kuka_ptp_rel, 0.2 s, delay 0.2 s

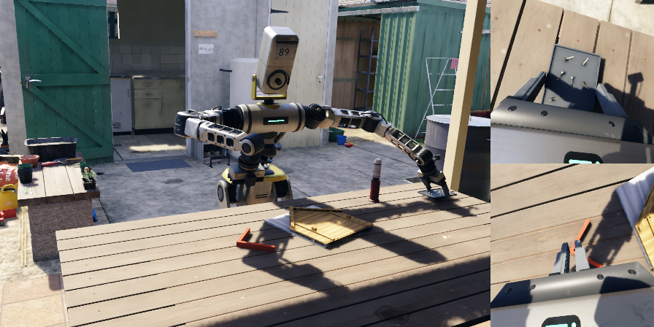R joints 99 48 -103 81 -72 102 -149, 445 -295 165, -35 0 -94, -1 100 1, 12. L joints 41 85 -67 67 -123 59 90, 323 743 36, -2 57 -82, 100 3 0, 96. Torso joints 365. Base. Camera 1786 -891 666, -88 40 -25, 41 91 3

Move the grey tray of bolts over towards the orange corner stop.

L: PTP_REL {A1 0.68, A2 1.13, A3 0.87, A4 1.10, A5 0.35, A6 1.44, A7 -0.89}
L: GRIP(85.4)
